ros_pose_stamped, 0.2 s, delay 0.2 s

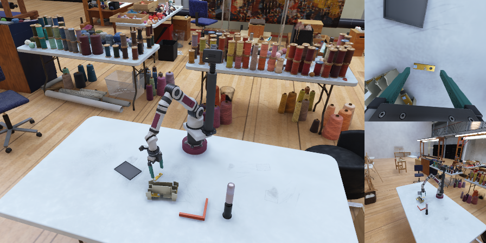R 340 140 45, -8 3 -100, -87 -50 5, 80. Camera 774 1251 1174, -40 -73 -55, -88 48 0
pose: {position: {x: 0.3398, y: 0.1396, z: 0.0454}, orientation: {x: 0.865, y: -0.501, z: -0.040, w: 0.007}}
gripper: {position: 0.0800}

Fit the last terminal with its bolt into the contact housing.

pose: {position: {x: 0.3411, y: 0.1429, z: 0.0371}, orientation: {x: 0.865, y: -0.501, z: 0.000, w: 0.003}}
